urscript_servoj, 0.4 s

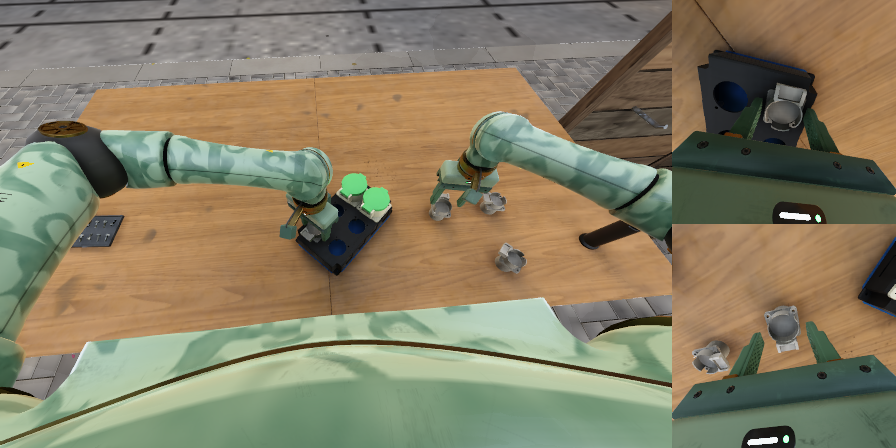R joints 53 60 -61 107 98 -103 -94, 433 -327 75, 0 0 -100, 21 98 0, 60. L joints 84 16 -105 102 100 -90 71, 390 24 62, -1 1 -100, 72 70 0, 59. Torso joints 317. Base. Camera 137 -6 572, 45 -4 -89, -9 -100 0
servoj([0.9173, 1.0496, -1.0636, 1.8692, 1.7189, -1.7953, -1.6349]) # right
rq_move(117) # right
servoj([1.4602, 0.2712, -1.8303, 1.7797, 1.7383, -1.5762, 1.2462]) # left
rq_move(119) # left
set_torso([0.317])
set_base([0.000, 0.000, 0.0000])

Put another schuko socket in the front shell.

servoj([0.8988, 1.0423, -1.0645, 1.8530, 1.6929, -1.7720, -1.6537]) # right
servoj([1.4610, 0.2691, -1.8299, 1.7800, 1.7410, -1.5770, 1.2485]) # left
